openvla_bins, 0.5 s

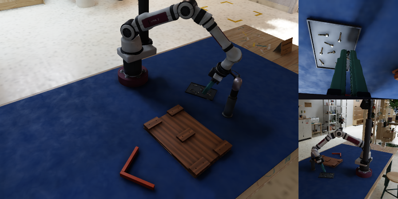R 285 -42 1138, -34 61 72, -41 59 -69, 6. Camera 741, 1 -76 -65

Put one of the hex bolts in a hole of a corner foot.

130 99 59 113 144 97 0
